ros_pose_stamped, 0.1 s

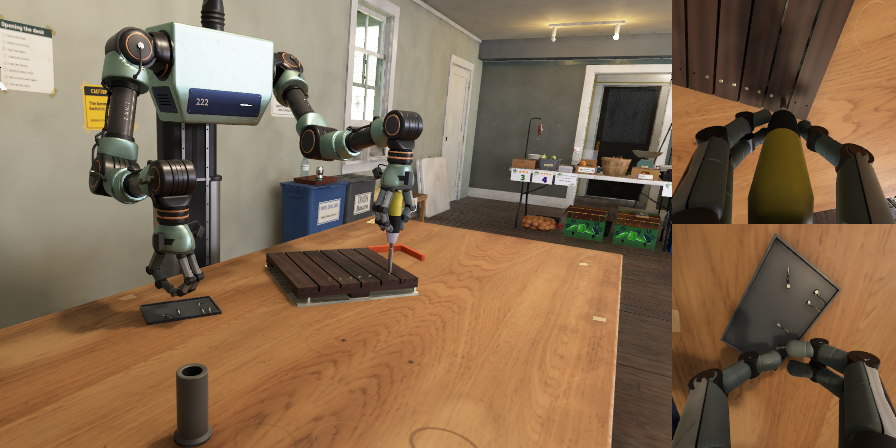R 465 -321 811, -1 0 -100, 92 40 -1, 5, tips 0 -11 129, 12 10 130, -12 10 130. L 626 163 931, -1 -1 -100, 14 99 -1, 27, tips 0 23 146, 12 -22 147, -12 -22 147. Base. Camera 1333 -724 1168, -70 68 -21, 69 72 5
right_pose: {position: {x: 0.4649, y: -0.3210, z: 0.8107}, orientation: {x: -0.548, y: -0.836, z: 0.003, w: 0.001}}
right_gripper: {position: 0.0046}
right_thumb: {thumb_x: 0.0000, thumb_y: -0.0115, thumb_z: 0.1292}
right_index: {index_x: 0.0115, index_y: 0.0102, index_z: 0.1302}
right_middle: {middle_x: -0.0115, middle_y: 0.0103, middle_z: 0.1303}
left_pose: {position: {x: 0.6258, y: 0.1628, z: 0.9314}, orientation: {x: -0.070, y: -0.998, z: 0.006, w: 0.002}}
left_gripper: {position: 0.0275}
left_thumb: {thumb_x: 0.0000, thumb_y: 0.0227, thumb_z: 0.1456}
left_index: {index_x: 0.0115, index_y: -0.0218, index_z: 0.1468}
left_middle: {middle_x: -0.0115, middle_y: -0.0219, middle_z: 0.1466}
base: {forward: 0.0000, left: 0.0000, turn_left: 0.000}

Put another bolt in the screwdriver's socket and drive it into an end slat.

right_pose: {position: {x: 0.4647, y: -0.3208, z: 0.8109}, orientation: {x: -0.548, y: -0.836, z: 0.003, w: 0.001}}
right_gripper: {position: 0.0052}
right_thumb: {thumb_x: 0.0000, thumb_y: -0.0117, thumb_z: 0.1288}
right_index: {index_x: 0.0115, index_y: 0.0104, index_z: 0.1303}
right_middle: {middle_x: -0.0115, middle_y: 0.0103, middle_z: 0.1304}
left_pose: {position: {x: 0.6258, y: 0.1626, z: 0.9314}, orientation: {x: -0.070, y: -0.998, z: 0.006, w: 0.002}}
left_gripper: {position: 0.0094}
left_thumb: {thumb_x: 0.0000, thumb_y: 0.0011, thumb_z: 0.1365}
left_index: {index_x: 0.0115, index_y: -0.0059, index_z: 0.1412}
left_middle: {middle_x: -0.0115, middle_y: -0.0065, middle_z: 0.1410}
base: {forward: 0.0000, left: 0.0001, turn_left: 0.000}
